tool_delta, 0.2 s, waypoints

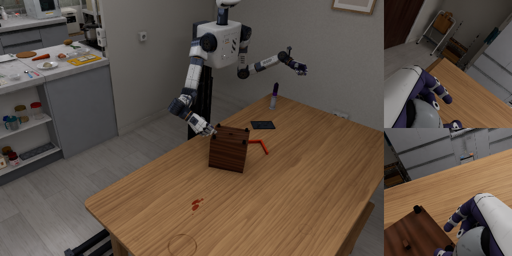R 129 829 1316, 74 61 28, 36 -1 -93, 16, tips 15 26 124, 15 68 125, 6 44 74, -10 40 66, -21 39 59. L 796 795 2028, -6 34 -94, -100 0 6, 15, tips 15 -26 124, 15 -68 125, 6 -44 74, -10 -40 66, -21 -39 59. Base. Camera 1065, 1 53 85, 100 -2 0

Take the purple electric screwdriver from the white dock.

R500500500500500500500t500500500i500501500m500500500r500500499l500500500 L500500500500500500499t500500500i500500500m500500499r500500500l500501500 B500500500
